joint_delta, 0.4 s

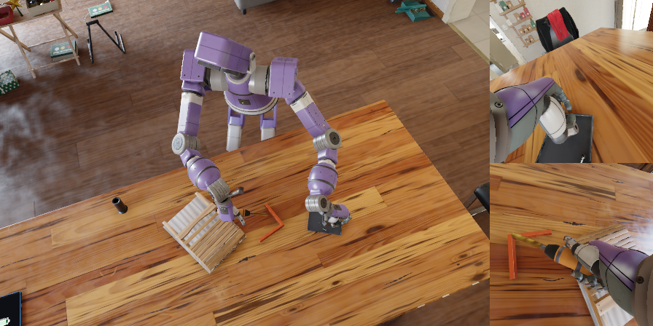R joints 88 5 -57 65 53 -95 46, 537 37 869, -56 8 -82, 83 8 -55, 0, tips 66 96 78, 21 32 75, 5 28 62, -11 27 53. L joints 61 44 -33 71 16 -102 129, 503 494 780, 18 10 -98, 50 -87 0, 1, tips 17 -35 106, 18 -59 108, 7 -43 74, -10 -40 66. Torso joints 420. Base. Camera 1229 316 2397, -51 -15 -84, -18 98 -7

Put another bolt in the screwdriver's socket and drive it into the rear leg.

R500501501501500501500500t498500502i500500494m501502497r500502497 L501499499499499500500500t500500500i500500500m500500500r500500500 B506485510
